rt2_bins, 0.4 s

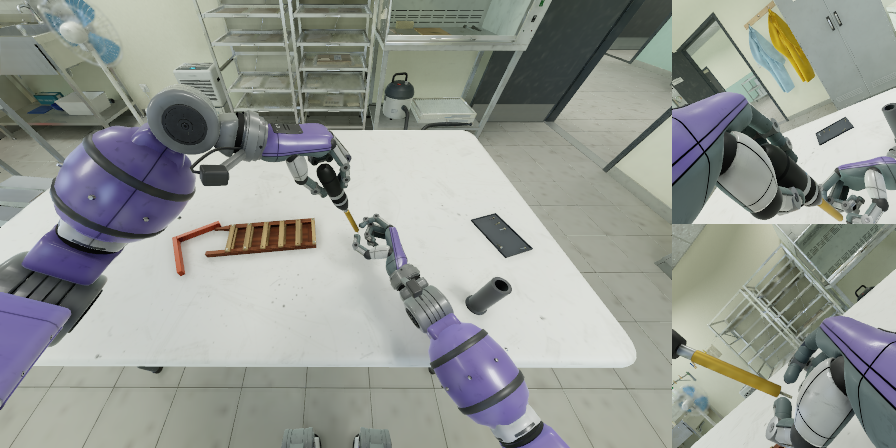R 494 -45 889, 44 89 -9, 89 -42 20, 7, tips 18 32 106, 19 65 107, 7 43 73, -10 40 65. L 472 5 1051, 10 -40 -91, -34 85 -41, 22, tips 15 -25 124, 24 -62 125, 6 -61 125, -10 -43 56. Base. Head 0 50. Camera 164 0 1308, 64 0 -77, 0 -100 0

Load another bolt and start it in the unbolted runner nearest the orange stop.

0 126 126 128 128 128 128 226 127 124 128 128 130 128 128 128 128 128 128 128 128 130 131 128 128 128 237 128 128 128 128 128 128 128 128 128 128 128 128 128 128 128 128 128
